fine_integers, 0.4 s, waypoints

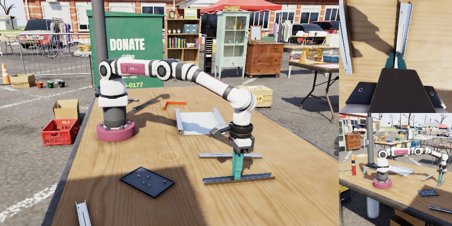R 379 -431 13, 0 1 -100, -5 -100 -1, 11. Camera 49 -1078 455, 17 93 -32, 98 -18 0
37928,-43055,1328,-31341,720,42,1090

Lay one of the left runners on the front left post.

37930,-43151,1310,-31347,721,43,0
